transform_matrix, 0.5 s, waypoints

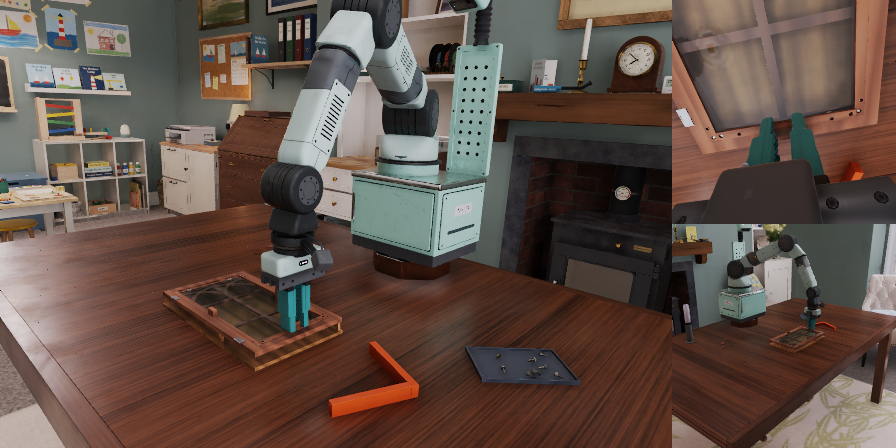R 482 109 48, -3 0 -100, -100 2 3, 17. Camera 949 650 395, -70 -67 -25, -70 71 3
matrix: -0.019 -0.999 -0.032 0.482 -1.000 0.019 0.004 0.109 -0.003 0.032 -0.999 0.048; gripper: 0.017

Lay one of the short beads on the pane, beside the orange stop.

matrix: -0.019 -1.000 -0.007 0.481 -1.000 0.019 0.004 0.109 -0.004 0.007 -1.000 0.044; gripper: 0.000
